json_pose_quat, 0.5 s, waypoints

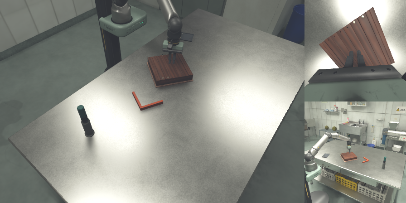R 667 -208 97, 4 -7 -100, -88 -47 0, 11. Base. Camera 1252 -1091 933, -42 51 -75, 77 64 0
{"arm": {"position": [0.667, -0.208, 0.097], "rotation": [0.020, 0.857, -0.513, 0.038], "gripper": 0.011}, "base": [0.000, 0.000, 0.000]}

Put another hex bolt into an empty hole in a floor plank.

{"arm": {"position": [0.581, -0.029, 0.107], "rotation": [-0.110, 0.836, -0.507, -0.180]}}
